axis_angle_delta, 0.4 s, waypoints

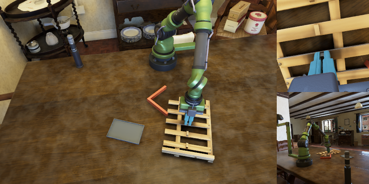R 452 11 791, 13 -4 -99, -32 -95 0, 7. Camera 884 -242 1508, -66 6 -74, 14 99 -4

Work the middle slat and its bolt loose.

position: 0.2 0.0 0.0; rotation: 0.27 0.96 -0.04 2.3; gripper: 0.0
